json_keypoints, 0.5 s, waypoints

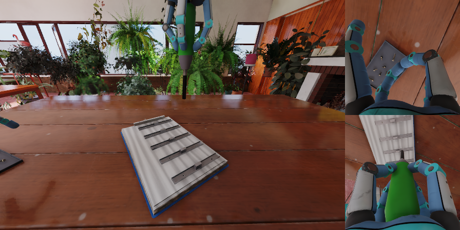R 425 -187 283, 1 -1 -100, -70 -71 0, 27, tips 0 -21 122, 20 0 122, 0 20 123, -21 0 122. L 497 279 91, 0 -31 -95, -78 -60 20, 0, tips 0 6 111, 75 0 122, 0 -5 111, -76 0 122. Base. Head -24 25. Camera 162 -37 251, 83 -36 -42, -40 -92 0
{"right": {"points": [423.7, -186.2, 403.5, 441.6, -170.2, 283.5, 408.2, -203.8, 283.4], "thumb": [0.0, -20.8, 122.1], "index": [20.2, 0.0, 122.1], "middle": [0.0, 20.0, 122.5], "ring": [-20.6, 0.0, 122.1]}, "left": {"points": [497.2, 315.5, 205.1, 488.9, 272.5, 93.0, 504.5, 284.5, 89.0], "thumb": [0.0, 5.6, 110.8], "index": [75.4, 0.0, 121.6], "middle": [0.0, -5.3, 110.8], "ring": [-76.2, 0.0, 121.9]}, "base": [0.0, 0.0, 0.000], "head": [-0.415, 0.437]}

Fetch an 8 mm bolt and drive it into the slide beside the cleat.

{"right": {"points": [422.1, -65.9, 431.8, 434.9, -54.7, 311.9, 411.8, -77.9, 311.7], "thumb": [0.0, 10.2, 100.8], "index": [-18.8, 5.0, 91.1], "middle": [1.0, -23.0, 82.5], "ring": [17.4, 5.0, 94.1]}, "left": {"points": [478.8, 291.0, 203.1, 475.1, 210.7, 113.4, 481.3, 225.8, 101.9], "thumb": [0.0, -0.5, 106.1], "index": [75.9, 0.0, 121.5], "middle": [0.0, 4.8, 102.6], "ring": [-75.9, 0.0, 122.1]}, "base": [0.0, 0.0, -0.001], "head": [-0.417, 0.437]}
